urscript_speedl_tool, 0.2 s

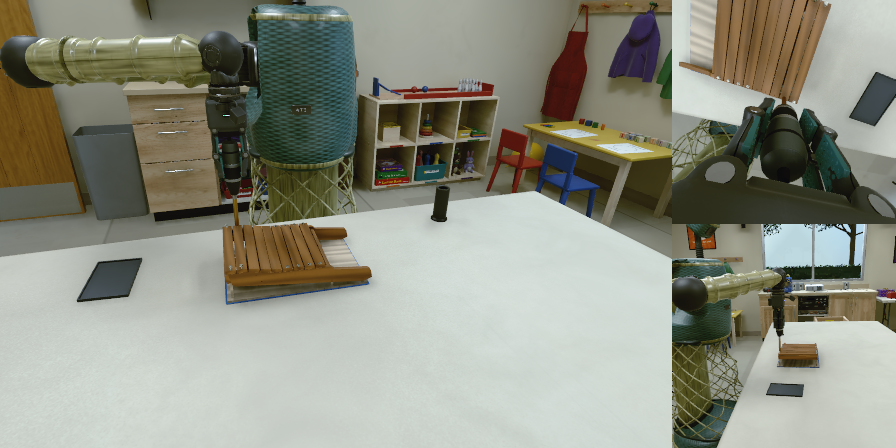R -228 295 870, 0 100 0, -97 0 -26, 35. Base. Camera 517, 1 45 89, 100 -2 0

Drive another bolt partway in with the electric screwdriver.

speedl(in_tool([0.001, 0.002, -0.016, 0.00, 0.00, 0.00]), a=5)
rq_move(197)
set_base([0.000, 0.000, 0.00])
